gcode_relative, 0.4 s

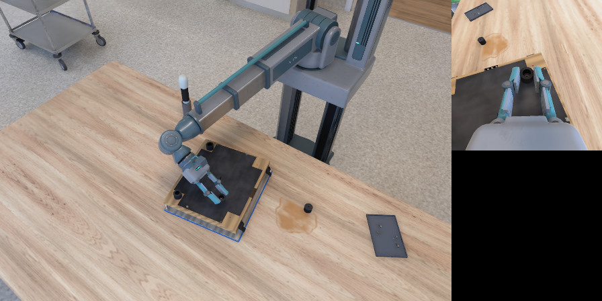R 754 66 119, 2 85 -53, 100 -6 -5, 26. Base. Camera 1215 450 1032, -52 -40 -76, -59 80 -2

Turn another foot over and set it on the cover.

G91 G1 X11.7 Y29.4 Z-24.3 A5.0 B-1.9 C2.4 S0.1
